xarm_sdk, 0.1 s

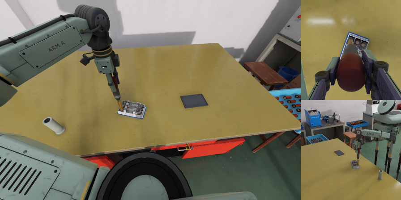R 634 111 222, 0 0 -100, 100 1 0, 36. Base. Camera 232 -8 585, 63 -7 -77, -11 -99 0
arm.set_servo_cartesian([633.8, 110.7, 222.1, 180.0, 0.0, 90.4])
arm.set_gripper_position(258)
base.move(0.0, 0.0, 0.0)

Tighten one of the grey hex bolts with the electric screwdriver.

arm.set_servo_cartesian([633.8, 110.7, 219.9, 180.0, 0.0, 90.4])
arm.set_gripper_position(0)
base.move(0.0, -0.1, 0.0)
